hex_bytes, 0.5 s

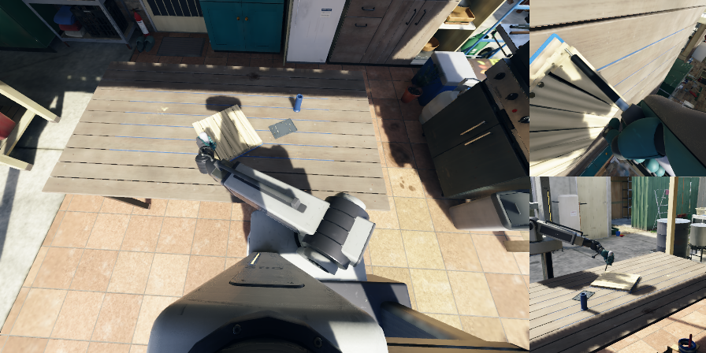R -253 764 504, 39 32 86, -89 38 26, 0, tips 35 65 102, 18 32 74, 5 29 74, -8 26 69, -20 27 70. Base. Camera 884, 0 93 36, 100 0 0

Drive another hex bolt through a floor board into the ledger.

7B87EB7C5800800800FFF7F98027F3800800800800800800800800800800800800800800800
